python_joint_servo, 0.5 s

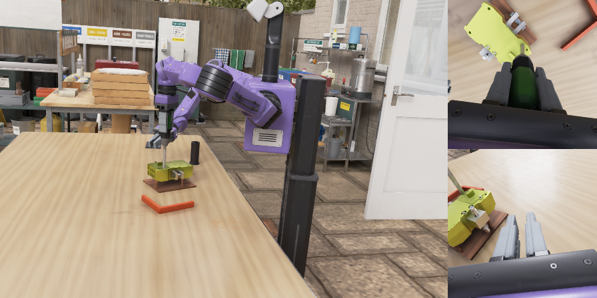R joints 114 39 32 111 84 -34 24, 507 -38 872, 33 90 -29, 94 -34 0, 14. L joints 126 55 70 120 -33 -108 81, 414 186 994, 0 1 -100, 26 96 1, 33. Torso joints 678. Base. Camera 132 1656 1320, 4 -97 -25, -100 -6 7
right.servo_j([1.990, 0.686, 0.563, 1.940, 1.465, -0.596, 0.411])
right.gripper.move(0.014)
left.servo_j([2.206, 0.954, 1.216, 2.096, -0.579, -1.883, 1.410])
left.gripper.move(0.033)
torso.move(0.678)
base.move(0.000, 0.000, 0.000)

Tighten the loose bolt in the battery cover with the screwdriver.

right.servo_j([1.989, 0.685, 0.563, 1.937, 1.464, -0.597, 0.413])
left.servo_j([2.208, 0.782, 1.251, 1.924, -0.498, -1.901, 1.413])
left.gripper.move(0.026)
